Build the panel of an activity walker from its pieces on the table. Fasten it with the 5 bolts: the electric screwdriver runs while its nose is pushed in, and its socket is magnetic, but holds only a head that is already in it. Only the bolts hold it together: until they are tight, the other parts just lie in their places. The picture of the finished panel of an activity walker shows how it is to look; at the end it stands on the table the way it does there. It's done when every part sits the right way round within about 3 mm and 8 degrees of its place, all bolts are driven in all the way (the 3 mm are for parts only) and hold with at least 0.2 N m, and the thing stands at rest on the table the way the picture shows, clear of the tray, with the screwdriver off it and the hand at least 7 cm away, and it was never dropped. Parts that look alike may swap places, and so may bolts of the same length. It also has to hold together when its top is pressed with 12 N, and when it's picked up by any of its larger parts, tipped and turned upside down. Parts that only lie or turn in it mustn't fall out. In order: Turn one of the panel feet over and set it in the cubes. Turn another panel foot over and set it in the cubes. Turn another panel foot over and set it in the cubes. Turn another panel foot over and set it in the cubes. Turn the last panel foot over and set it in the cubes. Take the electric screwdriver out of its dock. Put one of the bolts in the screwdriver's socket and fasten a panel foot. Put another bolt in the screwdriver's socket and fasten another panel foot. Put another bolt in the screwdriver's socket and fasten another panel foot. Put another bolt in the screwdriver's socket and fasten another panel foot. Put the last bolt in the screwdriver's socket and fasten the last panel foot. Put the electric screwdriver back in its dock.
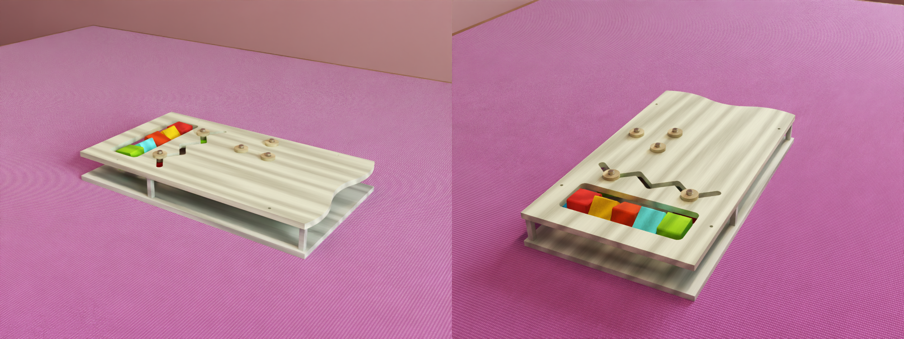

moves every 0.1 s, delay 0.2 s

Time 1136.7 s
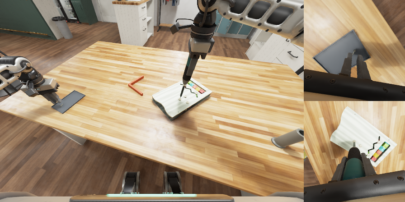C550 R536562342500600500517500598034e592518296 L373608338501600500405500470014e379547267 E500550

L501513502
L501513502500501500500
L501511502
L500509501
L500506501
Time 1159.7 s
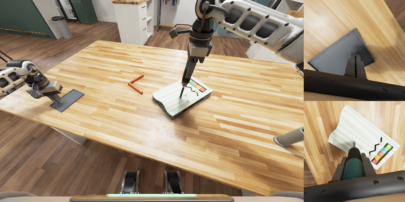C550 R536566342500600500517500598034e592527298 L373612340500600500404500471002e380547269 E500550

L500500500
L500495500
L500486500
L501472501
L505464501500498499500
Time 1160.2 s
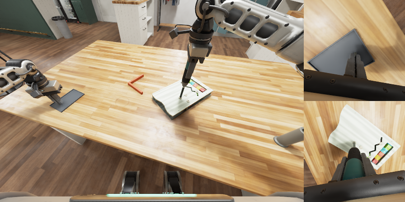C550 R536566342500600500517500598034e592527298 L373609340500600500404500471002e379546269 E500550

L518463501498495497500
R500506500 L533470500496493495500
L546485499494490493500
L553497499493488491500
L555502500493488491500
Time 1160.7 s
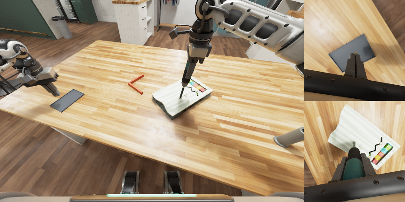C550 R536566342500600500517500598034e592527298 L383594340506600497407504463002e379542269 E500550

L556502500493488491500
L556500501493487491500
R500506501 L557497502493487491500
L556496502494488491500
L556496502494488491500
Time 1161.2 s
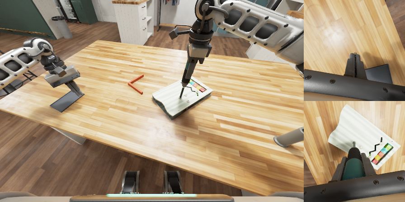C550 R536566342500600500517500598034e592527298 L413594340523596487420512442002e384546276 E500550

L554497503494487490500
L554497503493487490500
L554498502493487491500
L555499502494488491500
L556501501494488491500
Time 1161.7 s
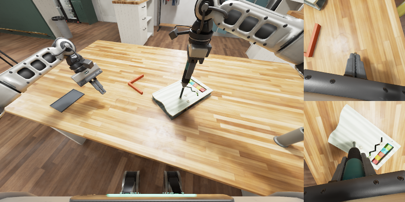C550 R536567342500600500517500599034e592527298 L443591340543589484438516423002e391551283 E500550

L556502501493487491500
L555501502493487491500
L554500502494487491500
L554498501494487491500
R500505500 L554497501494488491500
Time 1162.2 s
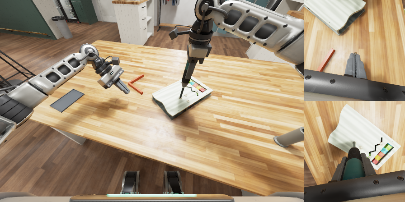C550 R536567342500600500517500599034e592527298 L475592341561578486462513408002e403559289 E500550

L554498502494488491500
L555499502494487491500
L554499503494487491500
L552501503494488491500
L545506504494489492500
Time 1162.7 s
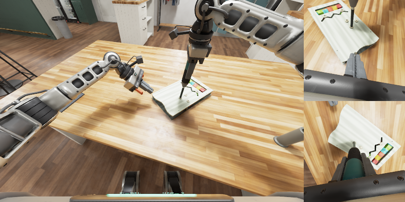C550 R536567342500600500517500598034e592527298 L505590342576565493486506401002e416566292 E500550

L535511504495490494500
L519519503498494496500
L506524501
L500521500e505509493
L500513501
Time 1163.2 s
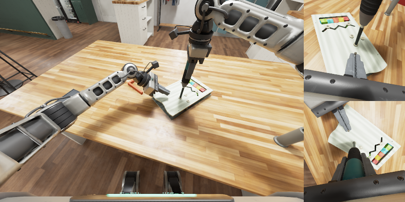C550 R536567342500600500517500598034e592527298 L520598343582557500500500400002e425572292 E500550

L500509500
L500506500
L500505500
R500506500
hold
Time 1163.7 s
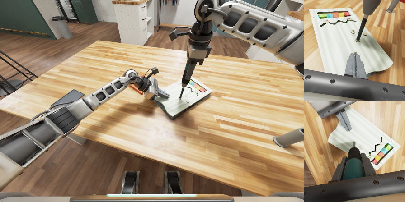C550 R536567342500600501517500598034e592527298 L520602343582557500500500400002e426574290 E500550

hold
hold
hold
hold
hold
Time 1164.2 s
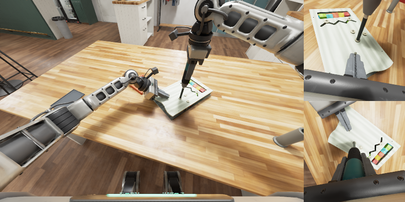C550 R536567342500600501517499598034e592527298 L520602343583556500500500400002e426574290 E500550

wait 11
R501505501
R501502501
R501498500
R500495500
R500491500
R500482500e499485500
R500475499 L500503500
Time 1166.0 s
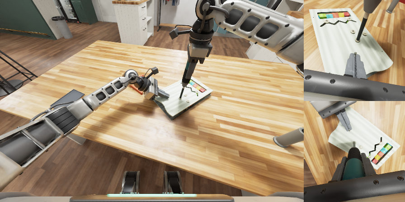C550 R536566342500600501517500598034e592527297 L520602343583556500500500400002e426574290 E500550

R500469500e497473498 L501498500
R496467498e495467497 L500491499499500500500
R482469490e490470499 L498480495500500496500
R468476480 L494474488500500490500
R462482474e482479503 L487477475500500479500
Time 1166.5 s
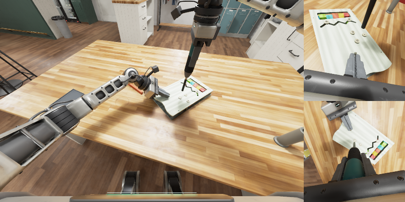C550 R535551341500600500517500598034e591515297 L520599342583556499500499400002e426574290 E500550

R462484472e482477502 L481479465500500471500
R464486472 L479480463500500470500
R469489476 L481482469500500474500
R478492484 L487488479500500481500
R487494491 L492493488500501489500
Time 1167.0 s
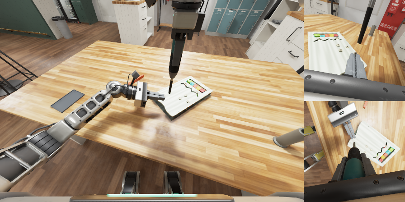C550 R514543326500600500517500598034e580504299 L511586326599514500500500400002e413587270 E500550

R494497496 L497496495500501495500
L500499499
R500499500
hold
hold
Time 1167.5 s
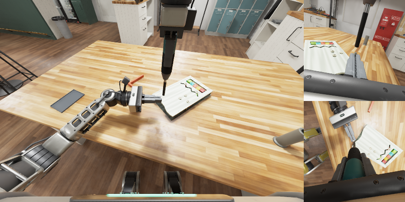C550 R511541323500600500517500599034e577503299 L509584323600504500500500400002e413589265 E500550

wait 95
L500499500
L502496500500500498500
L504494501
L505493501500500498500
L504493501500500498500
L503495501
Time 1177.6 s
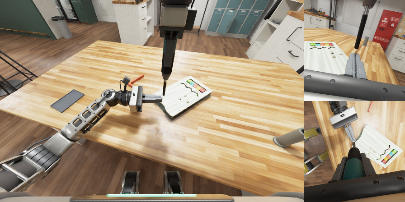C550 R511541323500600500517500598034e577503299 L510583324600502500500500400002e414590265 E500550

L501496500
L501495500
L500493500
L500492500
L501492500
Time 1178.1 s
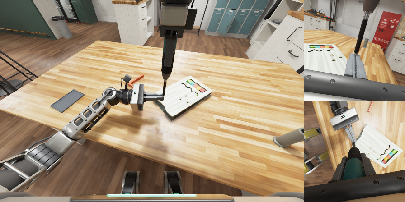C550 R511541323500600500517500598034e577503299 L511581324600501500500499400002e414590266 E500550

hold
hold
L500498500
L500500500
hold
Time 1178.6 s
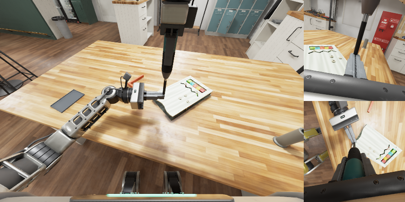C550 R511540323500600501517499598034e577502299 L511579324600501499499500400001e414589267 E500550

hold
hold
hold
hold
hold
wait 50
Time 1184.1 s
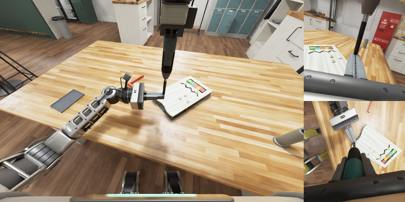C550 R511541323500600501517499598034e577502299 L511579324600501500500500400001e414589267 E500550

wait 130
L500499500500500499515
L500499500500500499509
hold
hold
hold
hold
hold
